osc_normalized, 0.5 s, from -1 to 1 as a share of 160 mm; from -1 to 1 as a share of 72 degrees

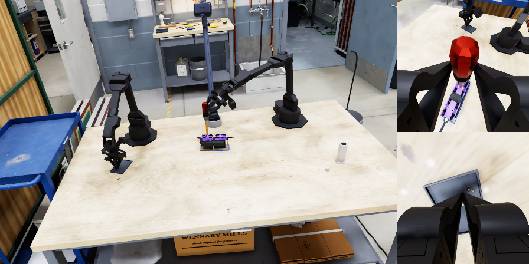R 368 -566 15, 1 0 -100, -57 -82 0, 2. L 260 -55 247, 22 -80 -56, -97 -26 -1, 30. Camera 1719 -132 1003, -85 1 -52, 7 99 -9

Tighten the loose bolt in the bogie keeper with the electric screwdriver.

[0.000, 0.000, 0.000, 0.000, 0.000, 0.000, 1.00, -0.043, 0.002, 0.009, 0.001, 0.002, 0.002, 0.39]
